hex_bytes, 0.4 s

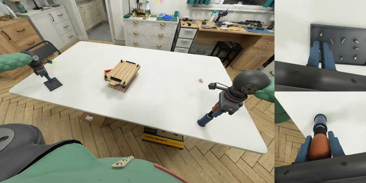R 404 458 254, 0 100 -1, 49 1 87, 35. L -754 584 634, -1 100 0, 68 1 -74, 7. Camera 604, 0 76 65, 100 0 0

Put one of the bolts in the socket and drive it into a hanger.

7FF800800800800800FFF7FA804830800800800EC1
